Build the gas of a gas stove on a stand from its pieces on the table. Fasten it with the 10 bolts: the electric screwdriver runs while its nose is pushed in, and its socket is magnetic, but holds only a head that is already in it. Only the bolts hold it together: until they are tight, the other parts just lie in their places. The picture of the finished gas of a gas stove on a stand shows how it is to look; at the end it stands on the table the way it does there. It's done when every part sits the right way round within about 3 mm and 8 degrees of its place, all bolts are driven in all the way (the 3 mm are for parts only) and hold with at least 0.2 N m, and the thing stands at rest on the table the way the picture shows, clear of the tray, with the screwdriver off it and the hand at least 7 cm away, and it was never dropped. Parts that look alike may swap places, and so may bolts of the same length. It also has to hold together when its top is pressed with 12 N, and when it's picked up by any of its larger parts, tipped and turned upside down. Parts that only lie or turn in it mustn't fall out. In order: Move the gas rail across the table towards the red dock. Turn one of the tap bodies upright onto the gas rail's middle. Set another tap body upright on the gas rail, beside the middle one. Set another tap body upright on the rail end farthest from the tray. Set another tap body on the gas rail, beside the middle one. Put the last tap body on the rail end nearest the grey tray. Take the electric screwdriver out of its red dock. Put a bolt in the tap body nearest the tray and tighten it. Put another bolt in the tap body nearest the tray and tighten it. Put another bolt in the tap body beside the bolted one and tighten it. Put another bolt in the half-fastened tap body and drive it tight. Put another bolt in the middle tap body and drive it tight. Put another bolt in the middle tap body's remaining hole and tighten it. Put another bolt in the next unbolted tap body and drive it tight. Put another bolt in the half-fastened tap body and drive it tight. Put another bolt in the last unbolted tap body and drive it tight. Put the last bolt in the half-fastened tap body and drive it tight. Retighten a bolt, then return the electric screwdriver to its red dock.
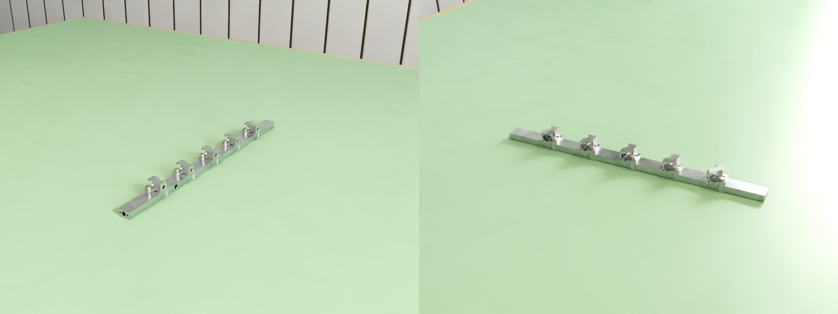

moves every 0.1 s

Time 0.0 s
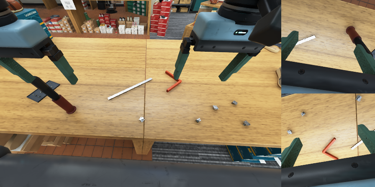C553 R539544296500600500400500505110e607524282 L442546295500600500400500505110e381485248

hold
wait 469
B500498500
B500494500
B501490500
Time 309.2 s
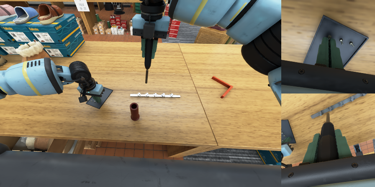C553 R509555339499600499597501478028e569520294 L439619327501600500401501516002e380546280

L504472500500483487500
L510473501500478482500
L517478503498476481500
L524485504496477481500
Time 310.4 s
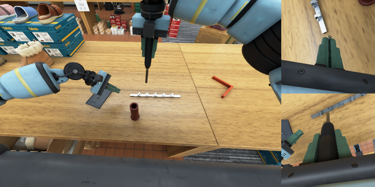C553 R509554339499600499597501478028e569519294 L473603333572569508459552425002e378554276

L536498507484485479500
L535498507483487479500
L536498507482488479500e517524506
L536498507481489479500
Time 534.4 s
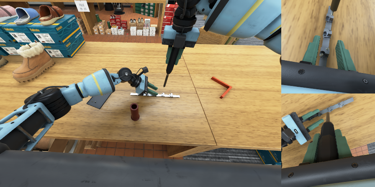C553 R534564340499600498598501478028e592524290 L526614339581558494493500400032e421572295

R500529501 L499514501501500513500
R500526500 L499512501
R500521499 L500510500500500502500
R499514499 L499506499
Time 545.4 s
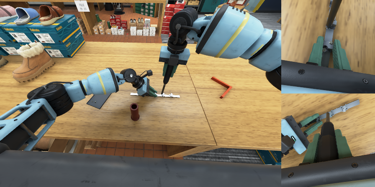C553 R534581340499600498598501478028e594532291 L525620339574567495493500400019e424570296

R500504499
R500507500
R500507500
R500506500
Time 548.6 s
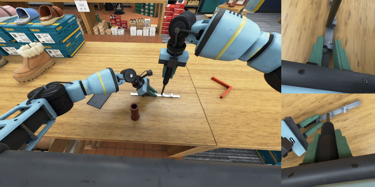C553 R534583340499600499598500478028e594534291 L525620339574567495493500400019e424570296

hold
R500507499
hold
hold
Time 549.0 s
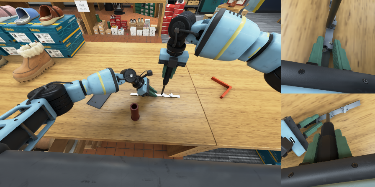C553 R534583340499600499598500478028e594534291 L525620339574567495493500400019e424570296

hold
Re498533502
hold
R501508500
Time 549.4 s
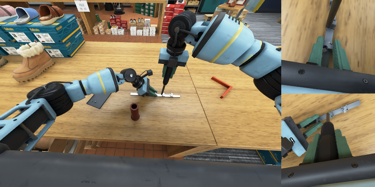C553 R534583339500600499598500478028e593540291 L525620339574567495493500400019e424570296

R501507500
hold
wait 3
R500502499
R499496499
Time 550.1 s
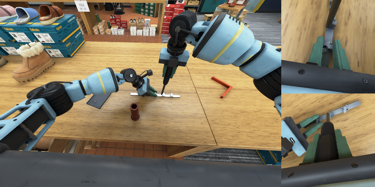C553 R534582340499600498598501478028e593540291 L525620339574567495493500400019e424570296

R500491499
R500486499
R500473499e499481500
R499464500e497471499
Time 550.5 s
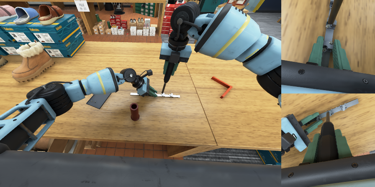C553 R534576339499600498598501478028e593536291 L525619339574567495493500400019e423570296

R501458499e498464497
R504455498e500462494
R509464495e505468492 Le500500500
R511477493 L500500500500500500514
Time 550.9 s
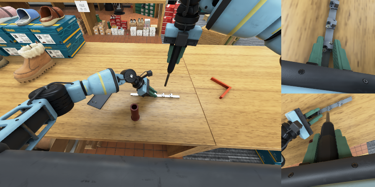C553 R536559339499600498598501478028e593522289 L525621339574567495493500400019e424570296

R509491494 L500501499500500500513
L500500500
hold
hold
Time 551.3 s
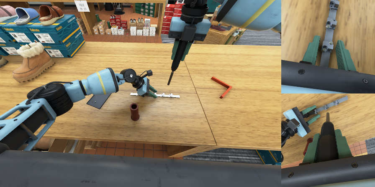C553 R538556337499600498598501478028e595520288 L525620339574567495493500400032e424570296

L498494500
L496485500501501501497
L489475500505504505507
L479469499509509509497
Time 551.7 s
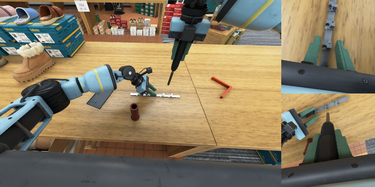C553 R538556337499600498598501478028e595520288 L524616339573568495492501400029e421566297

L467473498511512511500
L457484495511513511497
L449493494511513512500
L447498493510513512497
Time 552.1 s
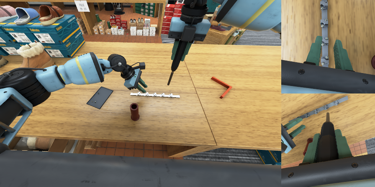C553 R538556337499600498598501478028e595520288 L505606337558581496471516406024e409555297

L447500494508513511500
L447501494508513511500
L447502494507513511500e472486487
L447502494506514511495
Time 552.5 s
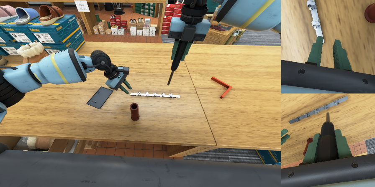C553 R538557337499600498598501478028e595520288 L482606335543590497451521416021e395550291

L447501495506514511500
L447502494506514512497
L447502493505515512500
L447502493504515512500
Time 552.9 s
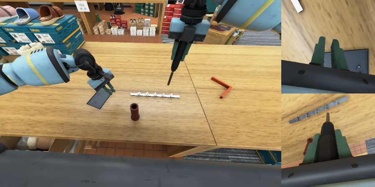C553 R538557337499600498598501478028e595520288 L458607332527596498430518431013e384546284

L447503493504515512500e479491482
L448504493504515512496
L457512495503516512500
L469523497501516512500
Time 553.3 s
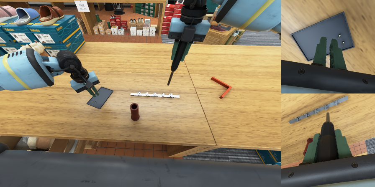C553 R538557337499600498598501478028e595520288 L438609330511599500416509447009e376544277

L482526499501511509500
L493521499501505505500
L499511499500502502500
L501504500
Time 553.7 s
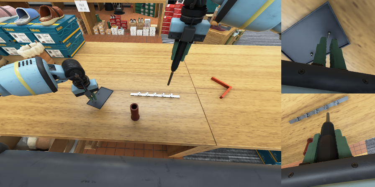C553 R538557337499600498598501478028e595520288 L432619329500600500408500460009e377547277

hold
L500500500
hold
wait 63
L500504500
